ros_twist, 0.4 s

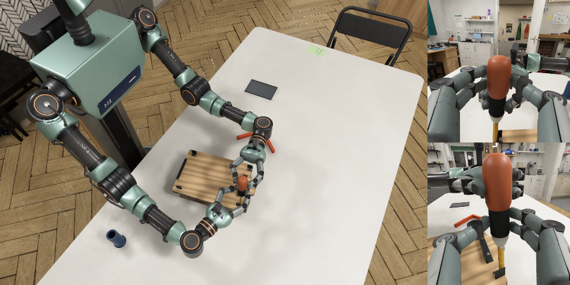R 670 -83 201, 19 98 -4, 98 -19 4, 22, tips 0 -19 144, 12 21 146, -12 21 146. L 670 -69 249, 15 -99 3, -99 -16 -2, 27, tips 0 22 145, 12 -22 145, -12 -22 145. Base. Camera 831 -444 1088, -32 46 -83, 86 51 -5

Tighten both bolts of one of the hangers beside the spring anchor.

right_twist: {linear: {x: -0.001, y: -0.001, z: 0.019}, angular: {x: 0.00, y: 0.00, z: 0.00}}
right_gripper: {position: 0.007}
right_thumb: {thumb_x: 0.000, thumb_y: 0.000, thumb_z: 0.000}
right_index: {index_x: 0.000, index_y: 0.000, index_z: 0.000}
right_middle: {middle_x: 0.000, middle_y: 0.000, middle_z: 0.000}
left_twist: {linear: {x: 0.000, y: 0.002, z: 0.016}, angular: {x: 0.00, y: 0.00, z: 0.00}}
left_gripper: {position: 0.012}
left_thumb: {thumb_x: 0.000, thumb_y: 0.000, thumb_z: 0.000}
left_index: {index_x: 0.000, index_y: 0.000, index_z: 0.000}
left_middle: {middle_x: 0.000, middle_y: 0.000, middle_z: 0.000}
cmd_vel: {linear: {x: 0.000, y: 0.000}, angular: {z: 0.000}}
